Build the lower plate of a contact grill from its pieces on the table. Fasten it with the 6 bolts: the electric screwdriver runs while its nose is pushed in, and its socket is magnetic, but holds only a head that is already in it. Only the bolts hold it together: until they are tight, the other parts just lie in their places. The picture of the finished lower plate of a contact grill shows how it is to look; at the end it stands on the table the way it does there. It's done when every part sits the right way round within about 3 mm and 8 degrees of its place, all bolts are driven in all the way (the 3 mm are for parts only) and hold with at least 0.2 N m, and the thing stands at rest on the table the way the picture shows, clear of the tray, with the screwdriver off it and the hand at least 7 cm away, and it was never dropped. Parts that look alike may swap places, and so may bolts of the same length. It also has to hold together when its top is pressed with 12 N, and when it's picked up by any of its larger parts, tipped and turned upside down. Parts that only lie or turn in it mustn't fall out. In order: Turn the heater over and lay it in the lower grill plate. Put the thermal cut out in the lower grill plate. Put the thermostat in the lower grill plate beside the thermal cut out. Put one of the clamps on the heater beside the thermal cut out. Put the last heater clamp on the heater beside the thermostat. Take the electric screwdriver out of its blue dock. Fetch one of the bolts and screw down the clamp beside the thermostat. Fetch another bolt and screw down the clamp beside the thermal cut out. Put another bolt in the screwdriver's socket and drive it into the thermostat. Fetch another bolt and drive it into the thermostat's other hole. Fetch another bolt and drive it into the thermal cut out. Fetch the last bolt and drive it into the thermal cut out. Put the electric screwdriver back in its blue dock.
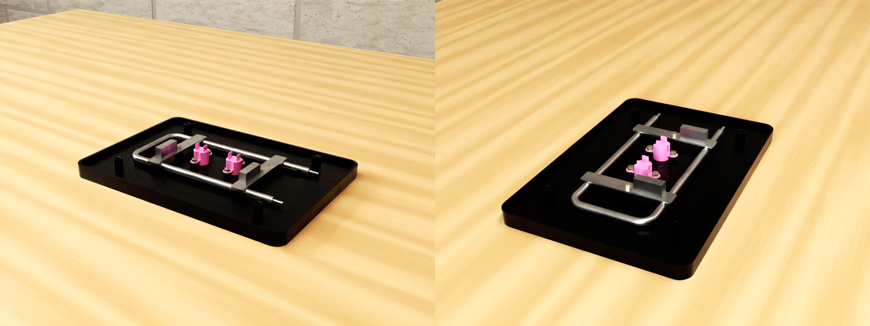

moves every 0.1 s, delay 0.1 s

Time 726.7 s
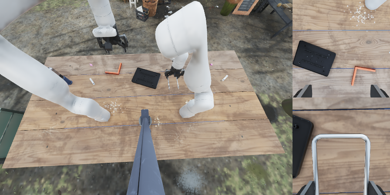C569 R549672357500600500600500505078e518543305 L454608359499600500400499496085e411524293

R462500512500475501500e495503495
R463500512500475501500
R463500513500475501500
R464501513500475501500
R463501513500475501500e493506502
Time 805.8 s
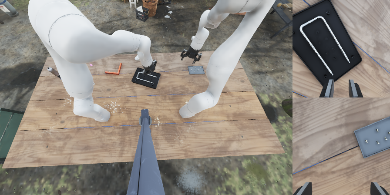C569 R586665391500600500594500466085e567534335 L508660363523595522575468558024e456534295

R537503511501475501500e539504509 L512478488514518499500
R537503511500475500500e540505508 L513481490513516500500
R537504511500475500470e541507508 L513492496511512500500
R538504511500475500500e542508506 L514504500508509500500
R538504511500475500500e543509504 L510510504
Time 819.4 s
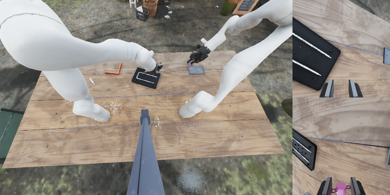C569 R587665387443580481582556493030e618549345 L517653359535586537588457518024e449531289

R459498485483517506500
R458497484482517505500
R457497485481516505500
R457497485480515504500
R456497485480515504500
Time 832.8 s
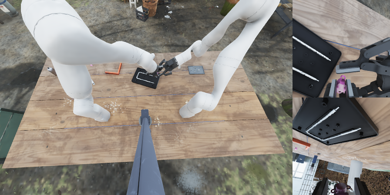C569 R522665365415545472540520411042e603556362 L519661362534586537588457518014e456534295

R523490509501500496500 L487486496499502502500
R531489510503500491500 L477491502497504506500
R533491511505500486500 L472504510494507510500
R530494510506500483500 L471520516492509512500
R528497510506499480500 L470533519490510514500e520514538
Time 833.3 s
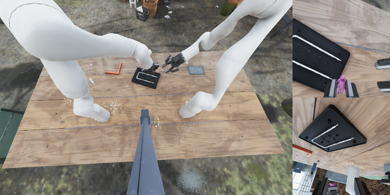C569 R535661370423559475543519411042e601547353 L509659363528591530593467513014e449531295

R532498510507499478500 L470537520489511515500
R534499509508500476500 L473539520488512515500
R535499510509500475500 L478539518488512514500
R533500510509499474500 L484537515489510511500
R533502511508499474500 L490533509492507508500
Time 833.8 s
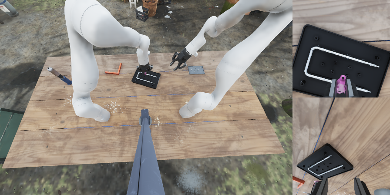C569 R553660374453587485549512413042e588534335 L496678373507600507600493497014e462542317

R532503510508500475500 L494528504495504505500
R532502510508500476500 L499520501
R530500509508499478500 L500513501500501501500
R528499508506499483500
R525500506504500488500
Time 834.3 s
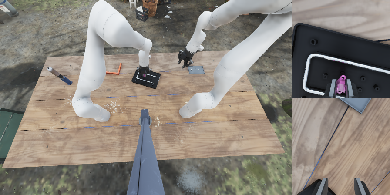C569 R569660379491600498552503415042e577529323 L493690375500600501600500491014e469552328

R519501505502500493500
R512501503
hold
hold
hold
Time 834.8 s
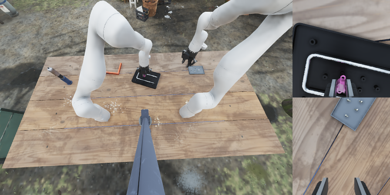C569 R577660381500600501552501415042e576529322 L494690375500600501600500491014e469552328

hold
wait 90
L500501499
L499503499
L499505499
L499505500
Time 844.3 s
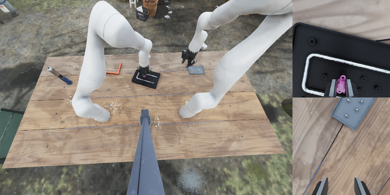C569 R576660381500600501552501415042e576529322 L493690375500600501600500491014e469552328

L500504500
L500504500
L500503500
L500502500
hold
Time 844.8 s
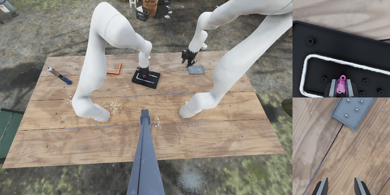C569 R576660381500600501552501415042e576529322 L493692375500600501600500491014e470553329

hold
L500502499
hold
hold
L500502498
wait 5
Le490498509
hold
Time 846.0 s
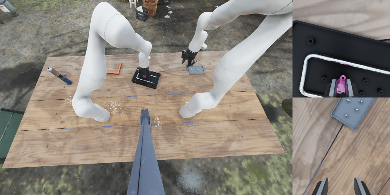C569 R576660381500600501552501415042e576529322 L493692375501600501600500491014e470553328

hold
hold
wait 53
L500501499
L500502500
hold
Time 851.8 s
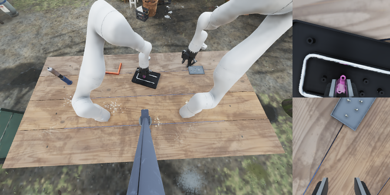C569 R576660381500600501552501415042e576529322 L493693374500600501600500491014e467553331

L500502500
L500502500
hold
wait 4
Le497500504
hold
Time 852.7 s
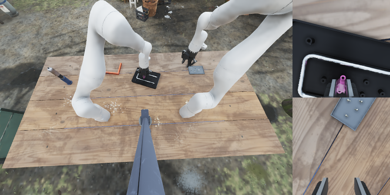C569 R576660381500600501552501415042e576529322 L493693374500600501600500491014e468553331

hold
hold
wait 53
L500502500500500500514
L500502500500500500507
hold
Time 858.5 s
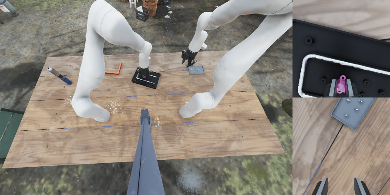C569 R576660381500600501552501415042e576529322 L493693374500600501600500491018e467553332

hold
L500498501
L500493501
L501487501
L501483501
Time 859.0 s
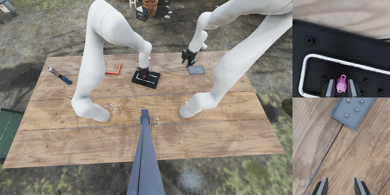C569 R576660381500600501552501415042e576529322 L493692374500600501600500491021e467553332

L500483500
L499486500
L500489500
L499495500
hold
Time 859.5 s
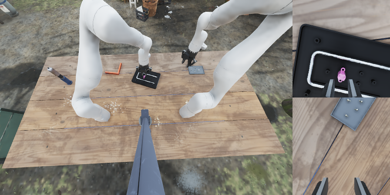C569 R576660381500600501552501415042e576529322 L493685375500600501600500491021e464549329

hold
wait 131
L500497500
L500490499
L497482501500501500500
L487476504501505502500
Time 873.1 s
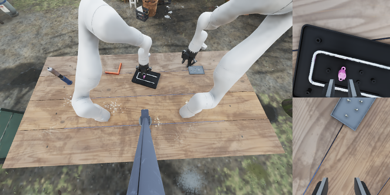C569 R576660381500600501552501415042e576529322 L493683375500600501600500491021e463548328

L473475507502510504500
L461480508502516506500
L453488509502520509505
L451494510502522510500
L453497511501523510500
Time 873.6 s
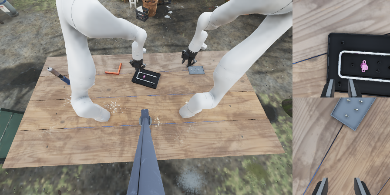C569 R576660381500600501552501415042e576529322 L477673378492600505595509470021e454541324

L451500510500523512500
L451501509500523512500
L450501510500522512500
L449501512499522512500e496499502
L452501512498522512500
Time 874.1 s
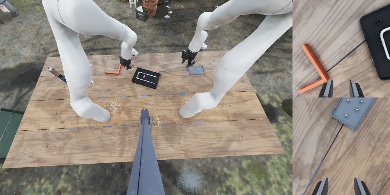C569 R576660381500600501552501415042e576529322 L451672383476596512571525434026e448539325

L451501511497522513500
L451501511497521513500
L451502512496521514500
L451503511495521514500
L452505511495520514500
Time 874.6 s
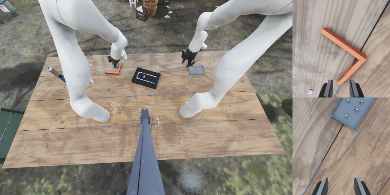C569 R576660381500600501552501415042e576529322 L424673390461590519533533411026e445539328

L453504512494520514500
L456503512493520515500
L455503513493519515500
L455506513492518515500
L454507513492518516500
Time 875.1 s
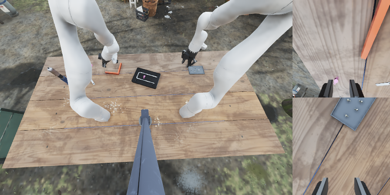C569 R576660381500600501552501415042e576529322 L400675397447581525490524403026e446544336

L455509512492517516500
L456512513492515514500e524531525
L459514513493512511500
L466515511496507507500
L475514509499504504500
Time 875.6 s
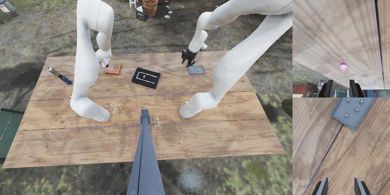C569 R576660381500600501552501415042e576529322 L378679404436571530461505408026e454557349

L484511508
L491509505
L496504504
hold
hold
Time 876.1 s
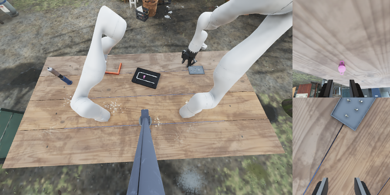C569 R576660381500600501552501415042e576529322 L367685407434568532456500410026e461569356

hold
hold
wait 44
L499501500
L498503501
L498505501
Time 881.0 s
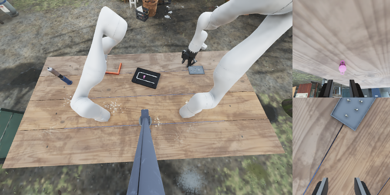C569 R576660381500600501552501415042e576529322 L367685408434568532456501410026e462570356

L499506501
L499506500500501500500e503507504
L498506500
L498506499e494501505
L498504500e495501504
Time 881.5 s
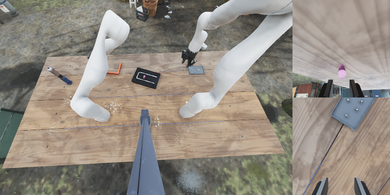C569 R576660381500600501552501415042e576529322 L366688408435568532456500410026e462573358

L499506500499501500500e491498504
L497504501
L498505501
L497505501
L496505502
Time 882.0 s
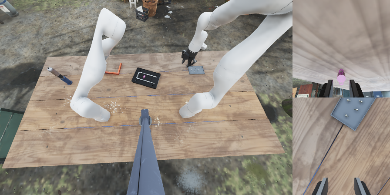C569 R576660381500600501552501415042e576529322 L365691408435568533455500411026e458573361

L496504502
L497504502
L497503503
L496503502
L497503502
